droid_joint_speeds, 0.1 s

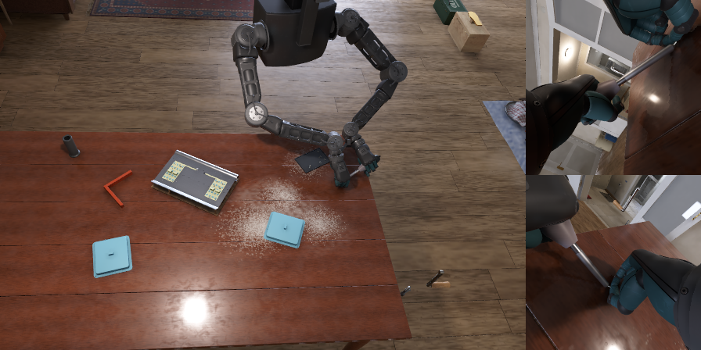R joints 53 11 -77 74 20 -65 66, 599 31 -5, 0 1 -100, 100 6 0, 0, tips 17 41 106, 19 50 107, 7 45 62, -10 43 56. L joints 55 39 -96 96 -22 -70 80, 611 191 25, 56 40 -73, -83 25 -50, 0, tips 36 -63 103, 19 -35 70, 5 -33 70, -9 -31 65. Torso joints 401. Base. Camera 1385 -774 1419, -53 28 -80, 36 93 8

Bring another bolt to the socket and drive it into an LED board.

[0.00, 0.00, 0.00, 0.00, 0.00, 0.00, 0.00, 1.00, 0.000, 0.000, 0.000, 0.000, 0.000, 0.000, 0.000, 0.000, 0.000, 0.000, 0.000, 0.000, 0.01, 0.01, 0.01, 0.02, 0.01, 0.00, -0.01, 1.00, 0.000, 0.000, 0.000, 0.000, 0.000, 0.000, 0.000, 0.000, 0.000, 0.000, 0.000, 0.000, 0.000, 0.000, 0.000, 0.00]
